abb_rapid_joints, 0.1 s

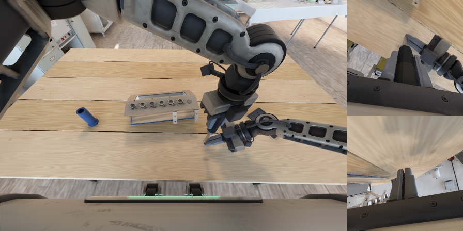R joints 44 69 -84 113 -57 38 -89, 297 -138 36, -7 81 -58, -100 -8 0, 2. L joints 112 -11 -105 95 -69 70 117, 297 -125 191, 0 0 -100, 31 -95 0, 28. Torso joints 392. Base. Head 0 55. Camera 112 0 494, 57 0 -82, 0 -100 0
T_ROB_R: MoveAbsJ [44.0,68.8,-84.1,113.1,-56.8,38.1,-88.9], vmax, fine, tool0;
T_ROB_R: g_MoveTo 1.7;
T_ROB_L: MoveAbsJ [112.4,-10.8,-105.2,94.7,-68.6,70.3,116.7], vmax, fine, tool0;
T_ROB_L: g_MoveTo 27.9;
Set_torso [392.2];
Set_base [0.0,0.0,0.0];
Set_head [0.0,55.0];

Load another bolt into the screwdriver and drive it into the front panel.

T_ROB_R: g_MoveTo 0.4;
T_ROB_L: MoveAbsJ [112.1,-10.9,-105.5,94.7,-68.9,69.9,116.7], vmax, fine, tool0;
T_ROB_L: g_MoveTo 0.3;
